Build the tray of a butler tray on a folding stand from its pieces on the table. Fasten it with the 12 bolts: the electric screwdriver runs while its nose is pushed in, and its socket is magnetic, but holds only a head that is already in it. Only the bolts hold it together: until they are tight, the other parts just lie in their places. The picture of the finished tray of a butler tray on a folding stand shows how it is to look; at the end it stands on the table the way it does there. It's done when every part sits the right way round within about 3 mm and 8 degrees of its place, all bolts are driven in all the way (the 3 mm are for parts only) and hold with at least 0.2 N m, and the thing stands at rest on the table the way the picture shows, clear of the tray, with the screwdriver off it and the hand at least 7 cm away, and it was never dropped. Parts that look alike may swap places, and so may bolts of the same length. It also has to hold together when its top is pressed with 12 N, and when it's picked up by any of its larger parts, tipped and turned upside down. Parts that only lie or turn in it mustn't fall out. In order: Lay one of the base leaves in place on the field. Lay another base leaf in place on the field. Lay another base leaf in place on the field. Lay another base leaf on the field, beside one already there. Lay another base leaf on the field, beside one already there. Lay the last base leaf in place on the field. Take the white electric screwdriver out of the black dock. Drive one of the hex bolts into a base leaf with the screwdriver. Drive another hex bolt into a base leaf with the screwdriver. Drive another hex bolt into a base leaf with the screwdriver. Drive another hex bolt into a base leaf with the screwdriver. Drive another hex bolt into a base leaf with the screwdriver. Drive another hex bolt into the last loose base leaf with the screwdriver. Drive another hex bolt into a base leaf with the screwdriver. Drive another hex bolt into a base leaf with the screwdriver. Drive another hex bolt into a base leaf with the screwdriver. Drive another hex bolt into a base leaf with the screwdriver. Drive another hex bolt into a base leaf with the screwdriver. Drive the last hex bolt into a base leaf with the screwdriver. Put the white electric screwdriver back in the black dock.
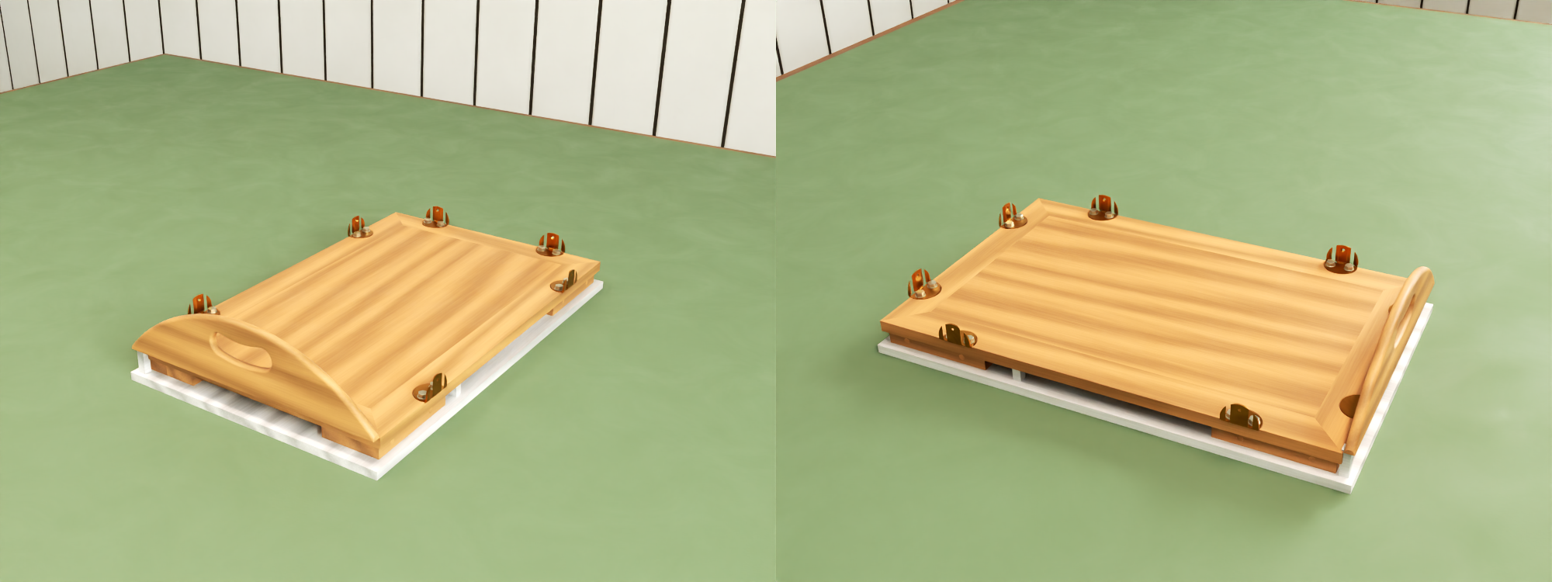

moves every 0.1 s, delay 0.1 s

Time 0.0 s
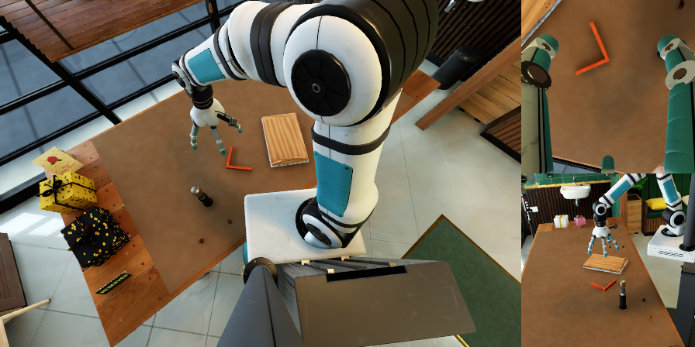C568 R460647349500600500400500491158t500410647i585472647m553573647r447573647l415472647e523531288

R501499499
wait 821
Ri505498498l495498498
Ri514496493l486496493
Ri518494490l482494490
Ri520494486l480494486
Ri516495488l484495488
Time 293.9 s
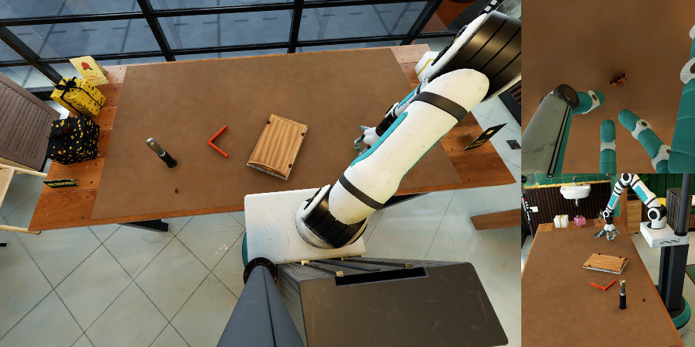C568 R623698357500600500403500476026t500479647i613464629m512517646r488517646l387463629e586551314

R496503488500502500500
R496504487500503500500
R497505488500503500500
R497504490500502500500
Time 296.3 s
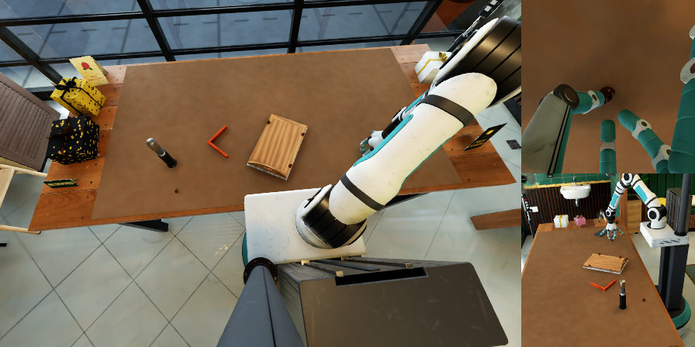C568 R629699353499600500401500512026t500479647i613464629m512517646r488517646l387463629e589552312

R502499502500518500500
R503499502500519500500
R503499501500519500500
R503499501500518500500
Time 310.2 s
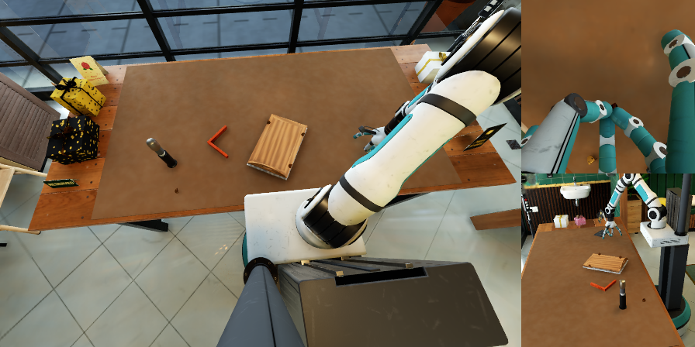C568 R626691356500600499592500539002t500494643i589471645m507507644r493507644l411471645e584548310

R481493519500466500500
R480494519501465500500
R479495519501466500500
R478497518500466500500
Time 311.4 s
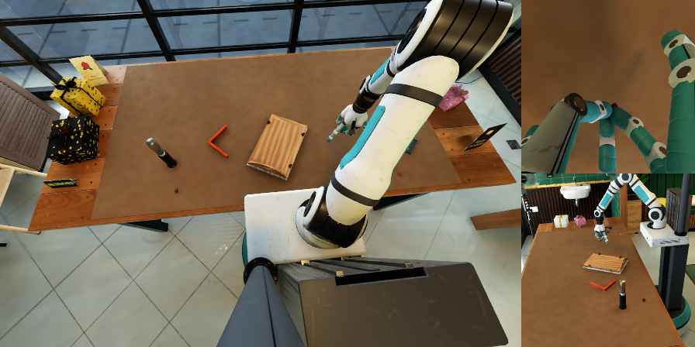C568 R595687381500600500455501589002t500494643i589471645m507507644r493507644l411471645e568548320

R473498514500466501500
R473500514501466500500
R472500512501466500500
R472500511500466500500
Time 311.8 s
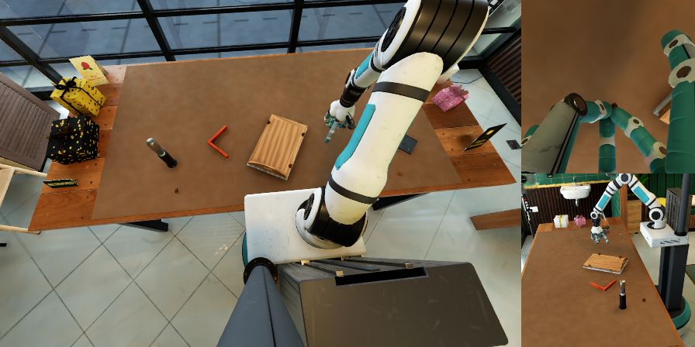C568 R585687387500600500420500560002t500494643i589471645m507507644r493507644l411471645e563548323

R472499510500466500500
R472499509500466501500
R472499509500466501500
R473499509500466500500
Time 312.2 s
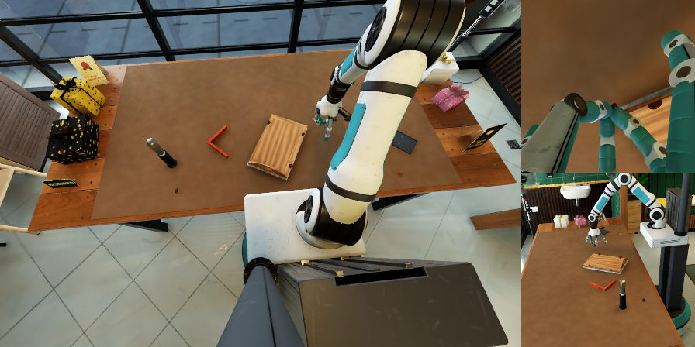C568 R573687391500600499401500512002t500494643i589471645m507507644r493507644l411471645e557549326

R474499508501466500500
R474499506501466501500
R475500505500466501500
R477500506500467500500
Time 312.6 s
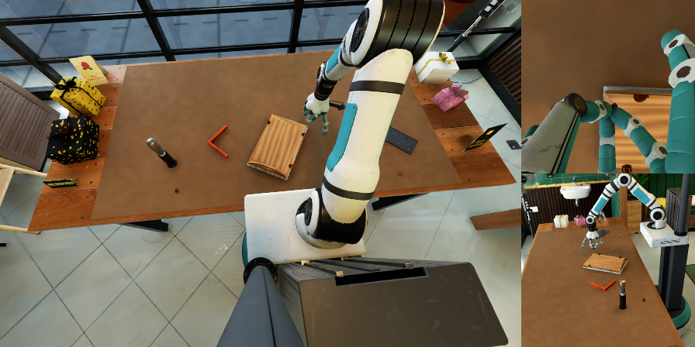C568 R561687395500600500408500461002t500494643i589471645m507507644r493507644l411471645e552550327

R479501507500467500500
R479502506500466500500
R481504504500468501500
R484505503501471501500
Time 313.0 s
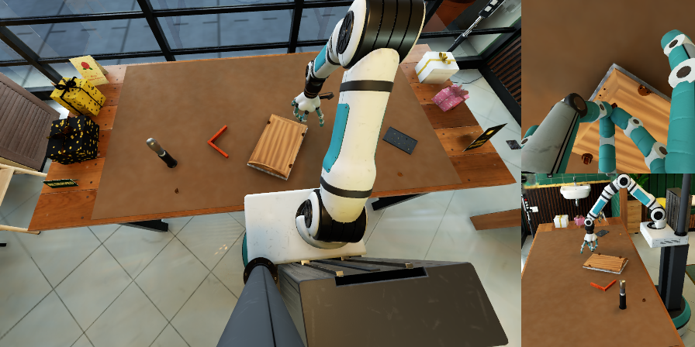C568 R551688398500600499439499421002t500494643i589471645m507507644r493507644l411471645e547551329

R489506502501480500500
R493508500500491500500
R497506500
hold
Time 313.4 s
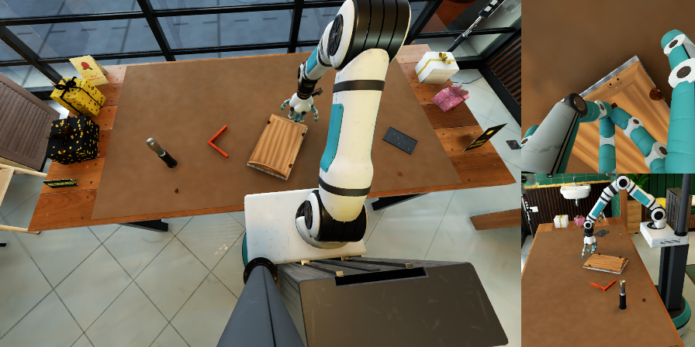C568 R547692399500600499460499408002t500494643i589471645m507507644r493507644l411471645e546553331

hold
hold
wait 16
R502501499501500500500
R506505501503499499500
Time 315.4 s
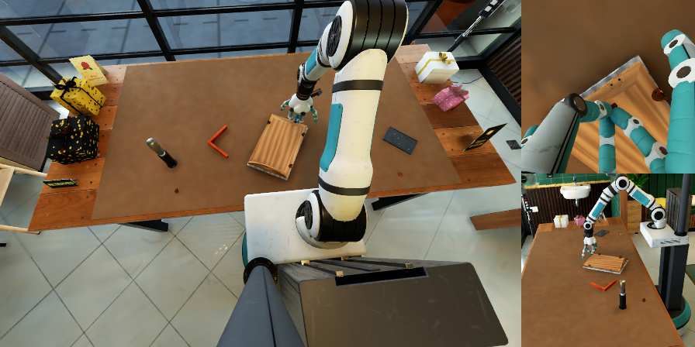C568 R547692399500600499460499408002t500494643i589471645m507507644r493507644l411471645e546553331

R510507501504499498500
R512508502505500498500
R512508502505500498500
R509508501504499498500
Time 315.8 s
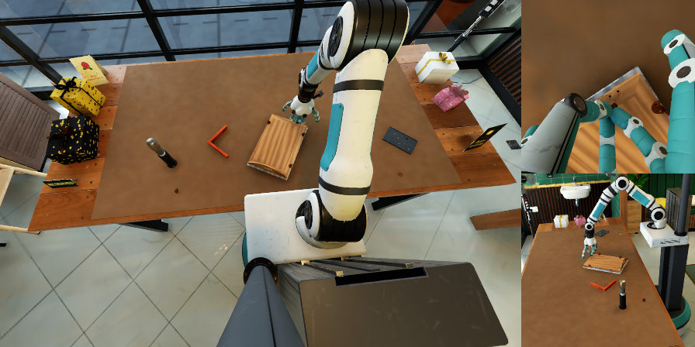C568 R551696401502600506460506408002t500494643i589471645m507507644r493507644l411471645e547554332

R505507500
R503505500501500500500
R502503500
R501502499
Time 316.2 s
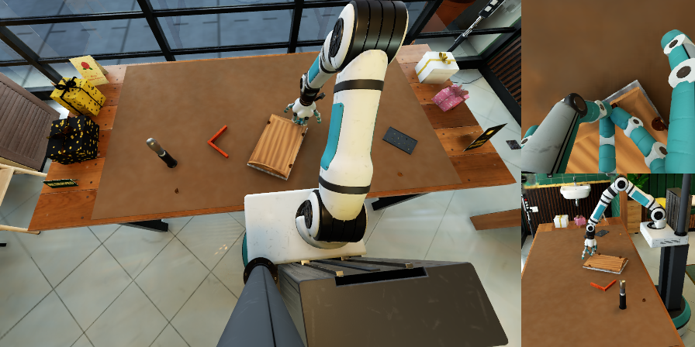C568 R553699401504600508461509408002t500494643i589471645m507507644r493507644l411471645e548556333

R500501498
R499500497
R499500497
R499500497498500501500
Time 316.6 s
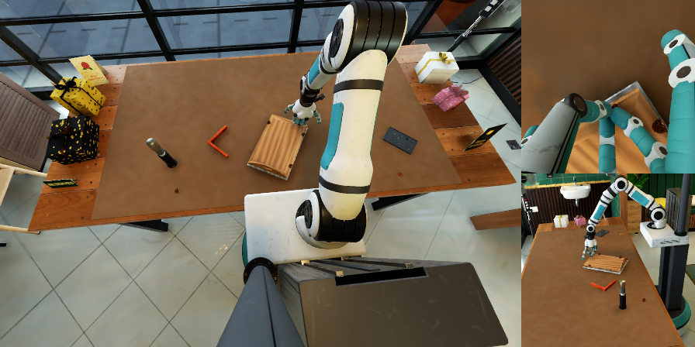C568 R553699401504600508461509408002t500493643i589471645m507507644r493507644l411471645e548556333

R500500497496500502500
R501500499494500502500
R502499500494500502500m498499499r502499499
R501499500496500502500t500500501m499500500r501500500
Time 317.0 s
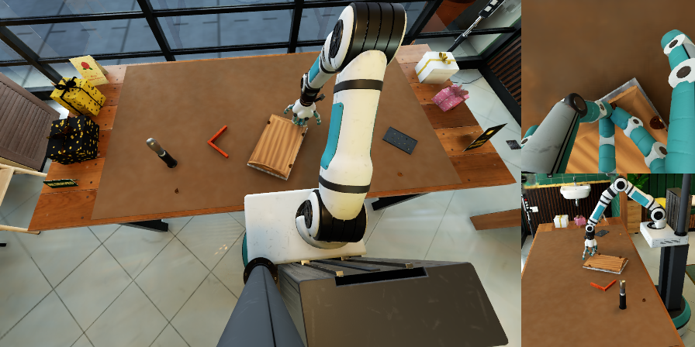C568 R552700400501600502461502408001t500494642i589471645m507507644r493507644l411471645e548558335

Rt500499500m500501500r500501500
Rt500498500m501501500r499501500
Rm501501500r499501500
Rt500498500m501502500r499502500
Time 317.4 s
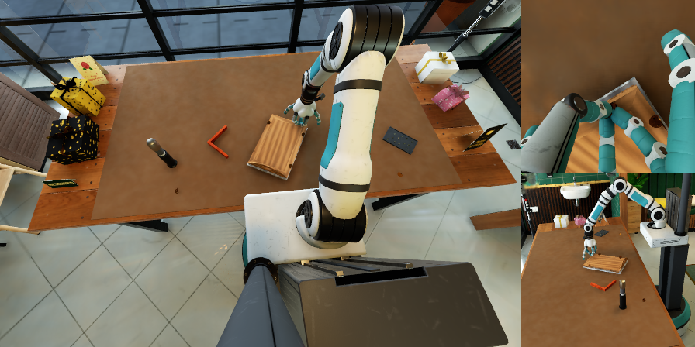C568 R552700400500600499461499408004t500493643i589471645m508508644r492508644l411471645e549558335

Rt500493502i509497495m502505501r498505501l491497495
Rt500492503i513496492m503505502r497506502l487496493
Rt500492503i517495490m503505502l483495490
Rt500495502i514496491r498504502l486496490
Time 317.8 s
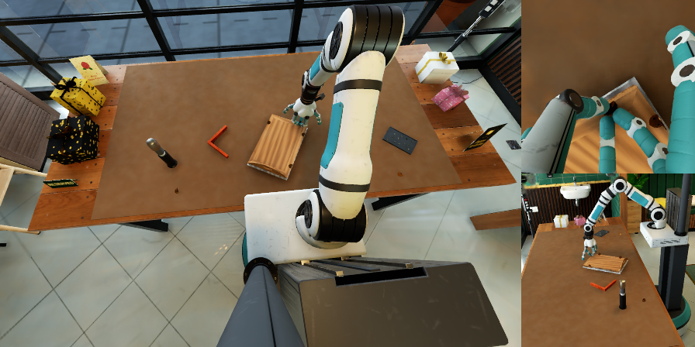C568 R552700400500600499461499408015t500485645i598468640m510512645r490512645l402468640e549558335

Rt500497501m501503501r499502501l490497492
Ri506498494l493498494
Ri504499496r500501500
Ri504499497l497499498
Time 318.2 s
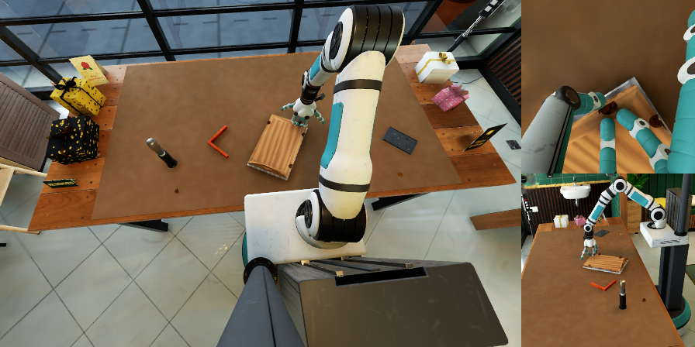C568 R552700400500600499461499408021t500482646i610464632m511515646r489515647l389464631e549558335

hold
hold
Rt500499500r499501500
R501494499t500497500m501502500r499502500
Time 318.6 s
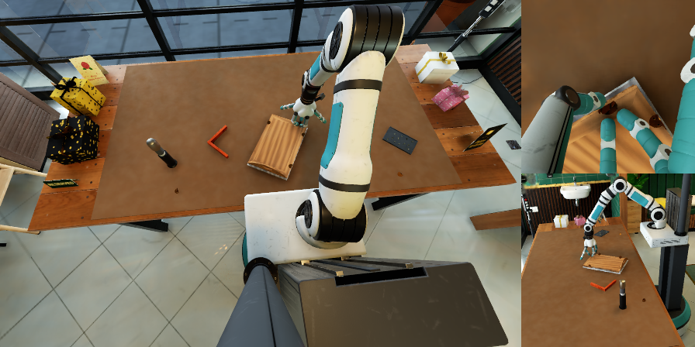C568 R552699400500600499461499408022t500481646i613463629m511515646r489516646l387463629e549558335

R500487499
R496485499r499501500
R490488498
R488490498
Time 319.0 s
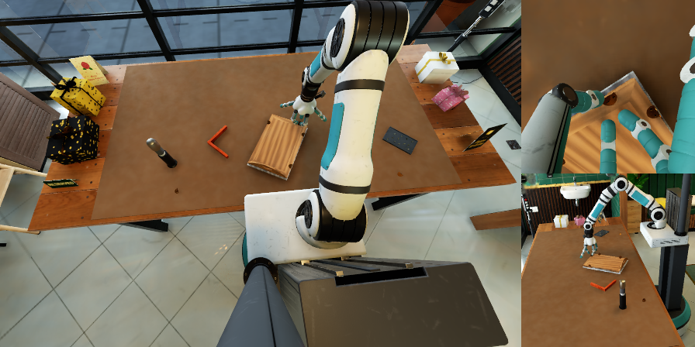C568 R550694400500600500461500408026t500479646i613464629m512517646r488517646l387464629e548555333

R489492497
R493494498
hold
hold
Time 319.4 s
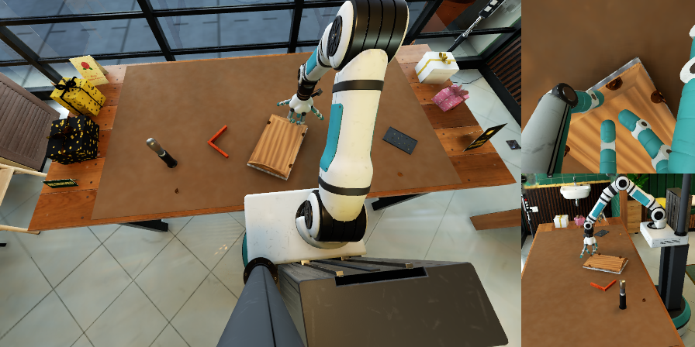C568 R547692399500600499461499408026t500479646i613464629m512517646r488517646l387464629e546553331

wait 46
R501499499
R505493496500501500500
R511488493500503500500
R524489486500506500500
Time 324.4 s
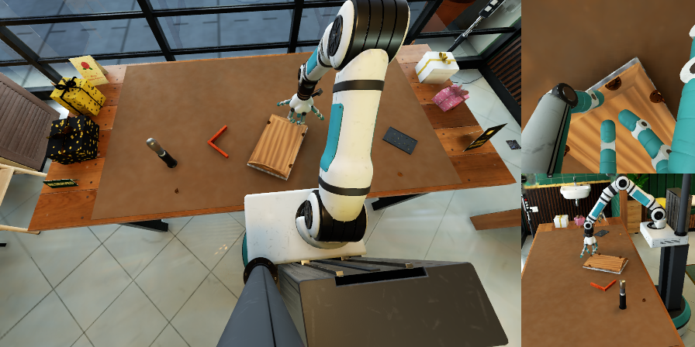C568 R549690398500600499460499408026t500479646i613464629m512517646r488517646l387464629e547551329

R536494480500509500500
R543498476500510500500
R544499474500511500500
R545499473500511500500
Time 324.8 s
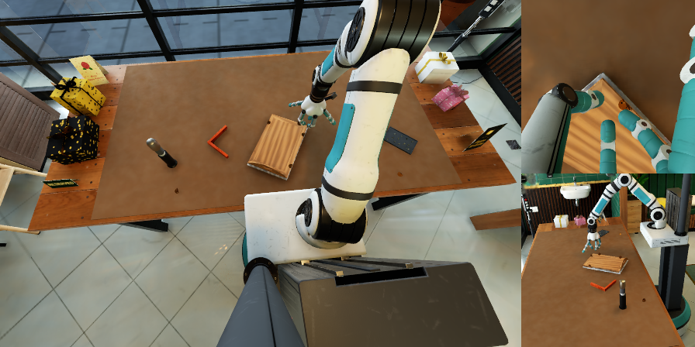C568 R564689390500600500448499415026t500479646i613464629m512517646r488517646l387464629e555547324

R546499473500511500500
R547500473500511499500
R547501474500511499500
R547501473499512500500
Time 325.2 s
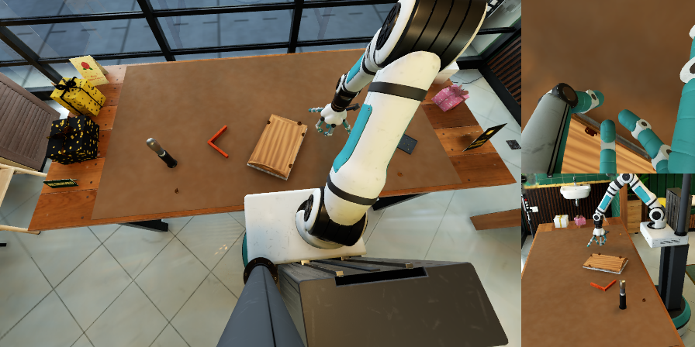C568 R584689378499600500434500425026t500479646i613464629m512517646r488517646l387464629e565545319

R547501473499512500500
R546501474500511499500
R545500476500511499500
R546500476500511499500
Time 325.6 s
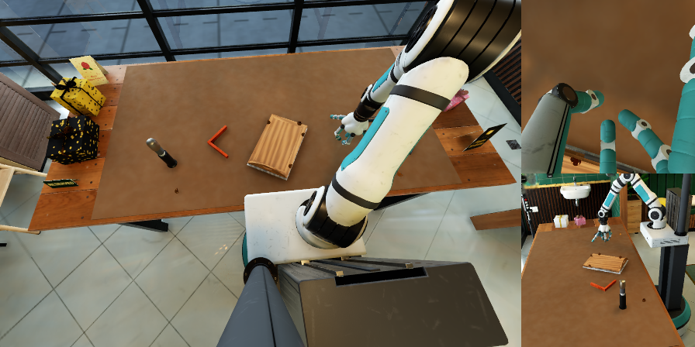C568 R604689367499600500422499437026t500479646i613464629m512517646r488517646l387464629e574545314

R547502475500511499500
R546503473499511499500
R546502473499511500500
R545502473500511500500
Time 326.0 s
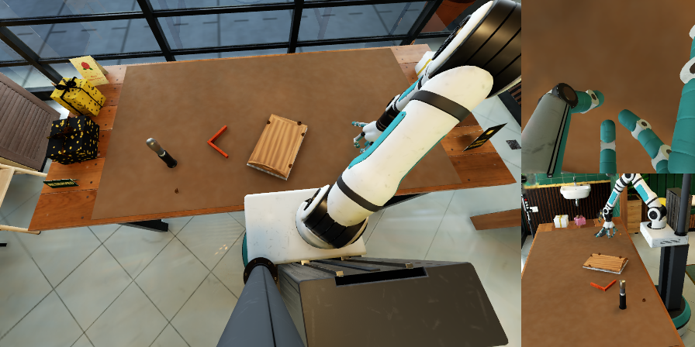C568 R624690356499600500412499452026t500479646i613464629m512517646r488517646l387464629e585547309

R545502474500511499500
R546502475500512499500
R547502476500512499500
R543503477500510499500
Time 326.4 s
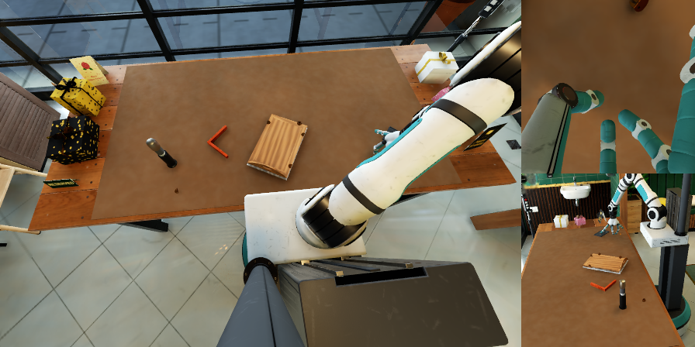C568 R645692345499600500405499468026t500479646i613464629m512517646r488517646l387464629e595552304

R537504479499509499500
R528506483499507499500
R519508488500505499500
R510509493
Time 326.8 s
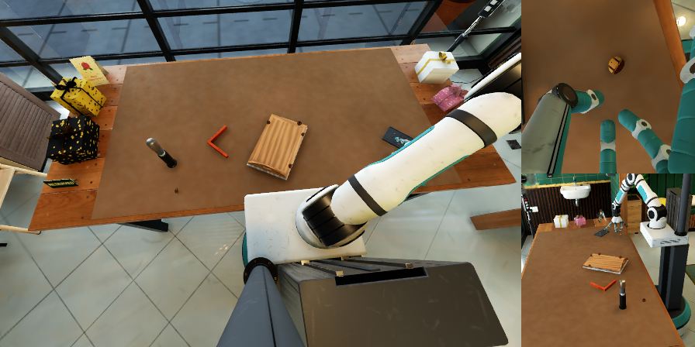C568 R659695337499600500402499480026t500479646i613464629m512517646r488517646l387463629e602557301

R504509498
R500506500500500500500
R499502500
hold
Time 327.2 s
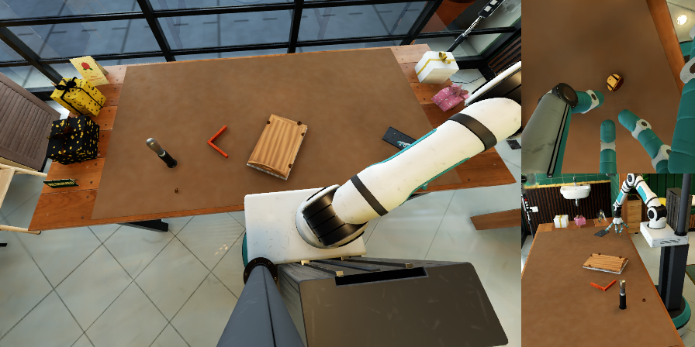C568 R662698336499600500402499481026t500479646i613464629m512517646r488517646l387464629e604559302

hold
hold
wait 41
R499499499500502500500
R500499499500509500500
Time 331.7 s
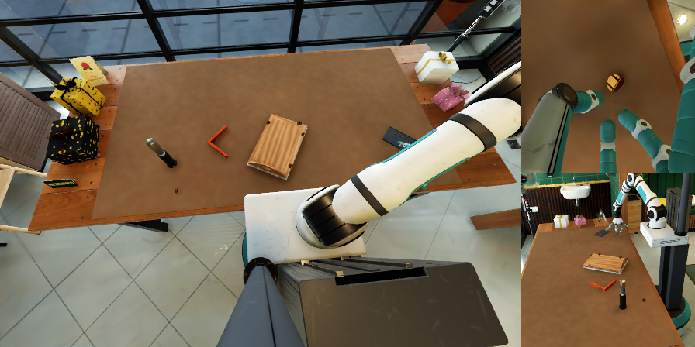C568 R662698336499600500402499482026t500479646i613464629m512517646r488517646l387464629e604559302

R501500499500515500500
R502500498500518500500
R502500497500518499500
R502500497500518499500
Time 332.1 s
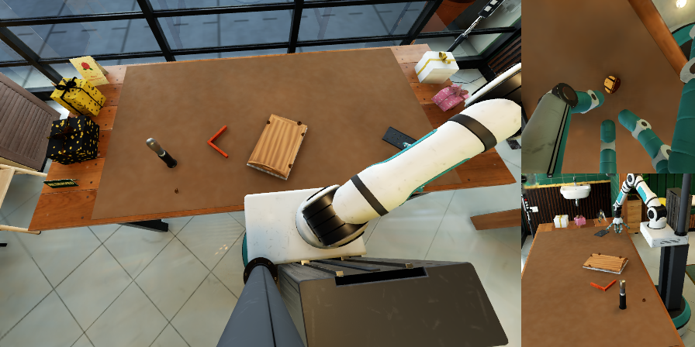C568 R663698335500600500400500507026t500479646i613464629m512517646r488517646l387463629e604559302

R501500497500518500500
R502500498500518500500
R502500498500518500500
R502500498500518500500
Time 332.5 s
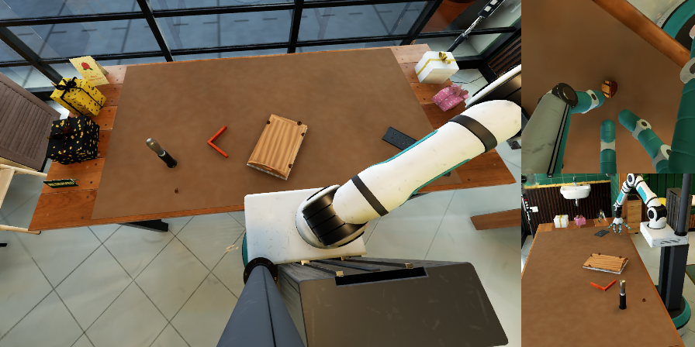C568 R664699334500600500406500535026t500479646i613464629m512517646r488517646l387463629e605560301

R502499497500518500500
R502499497500517500500
R502500498500517500500
R502501498500518500500
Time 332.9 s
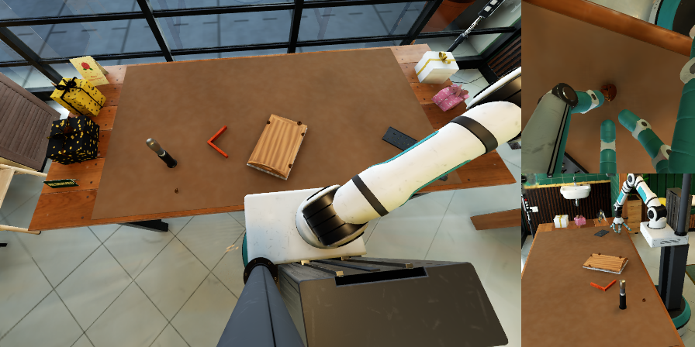C568 R665699334499600500419500558026t500479646i613464629m512517646r488517646l387463629e606560301

R502501498500518500500
R502500498500518499500
R502500498500518499500
R502499498500518500500
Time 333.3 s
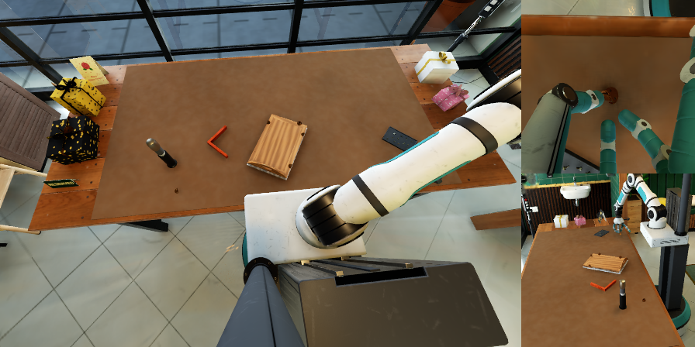C568 R666700333500600500441500581026t500479646i613464629m512517646r488517646l387463629e607561301

R503499499500518500500
R502500499500518500500
R501501498500517500500
R502500498500517500500
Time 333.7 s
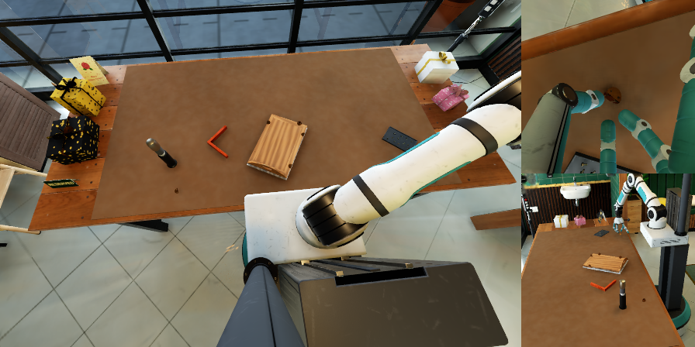C568 R667700332500600500462500592026t500479646i613464629m512517646r488517646l387463629e607562300

R502499498500518500500
R502500498500518500500
R502500498500518500500
R502500498500518500500
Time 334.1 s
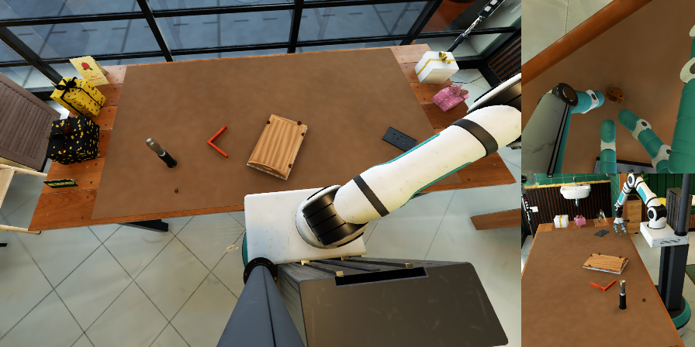C568 R669701332499600499492500600026t500479646i613464629m512517646r488517646l387463629e608563300

R502500498500518499500
R503500498500518499500
R503500498501518500500
R503500498501517500500
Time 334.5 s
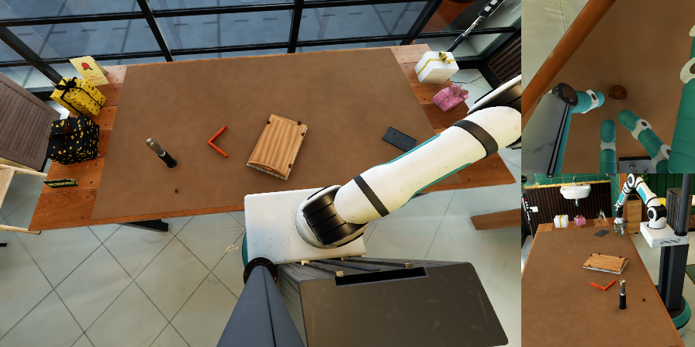C568 R670701331500600500516500599026t500479646i613464629m512517646r488517646l387463629e609563300

R502500498500517500500
R502500499500518500500
R502500499500518500500
R502500499500518500500
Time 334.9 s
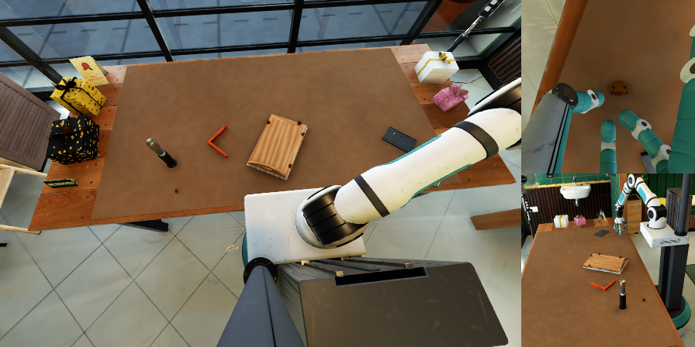C568 R671701331500600500542500591026t500479646i613464629m512517646r488517646l387463629e609564299

R501500499500518500500
R501500498500518500500
R501501498500516500500
R500505499500509500500
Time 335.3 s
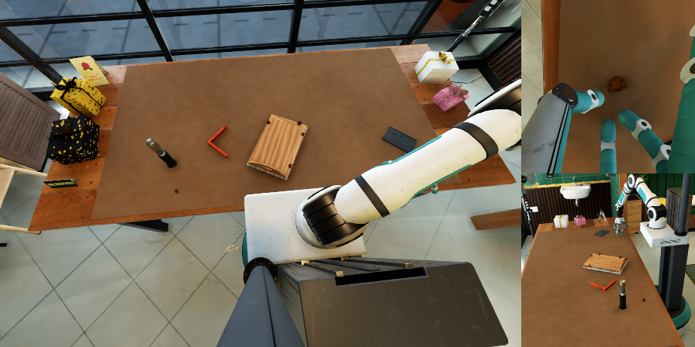C568 R672702330499600500565500576026t500479646i613464629m512517646r488517646l387463629e610565299

R500508499
R499507499
R499504500
R498501502
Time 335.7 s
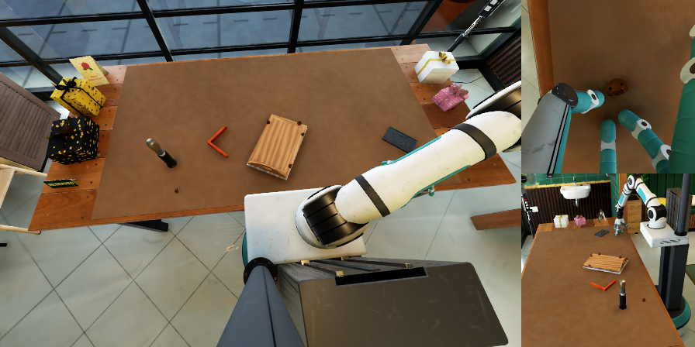C568 R672705330499600500566501575026t500479646i613464629m512517646r488517646l387463629e611567300

R497499503
R497498503
R497497503
R496496503
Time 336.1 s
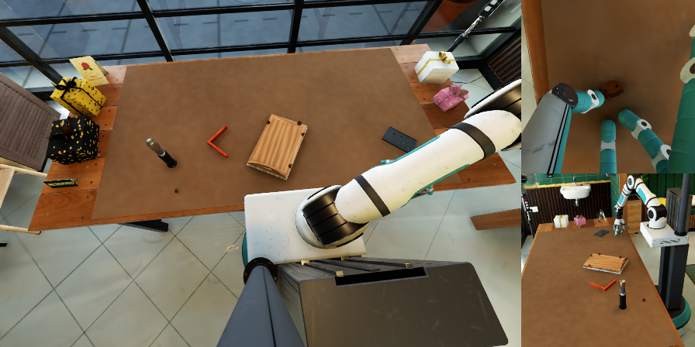C568 R671705332499600500566500575026t500479646i613464629m512517646r488517646l387463629e611566301

R495495503
R496496504
R496496504
R496496504
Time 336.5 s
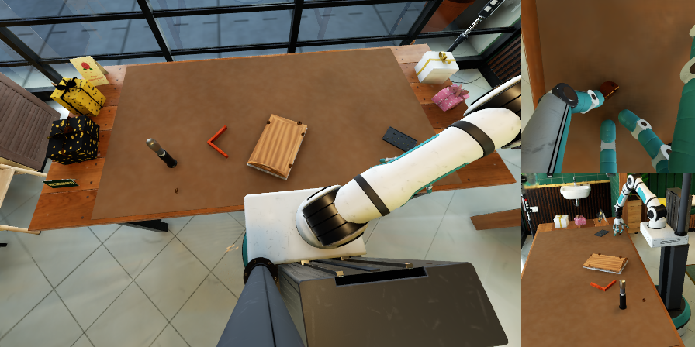C568 R670703334499600500566501575026t500479646i613464629m512517646r488517646l387463629e609565301

R496496504
R496496505
R495497505
R495498504
